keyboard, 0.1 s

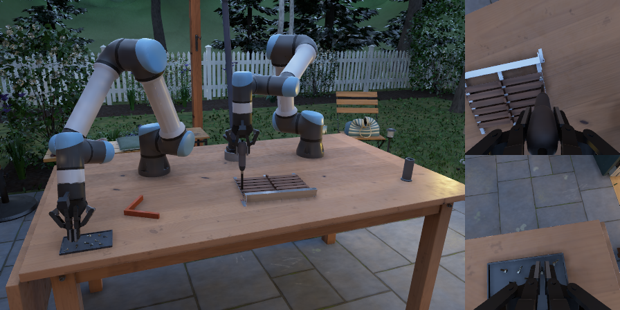R -468 557 905, 6 94 -34, -98 0 -17, 6. L 42 423 1312, 2 100 0, -100 2 1, 34. Camera 612, 0 32 95, 100 -1 0

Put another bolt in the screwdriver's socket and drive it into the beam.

R> f4 w1 z2 L> f1 x10
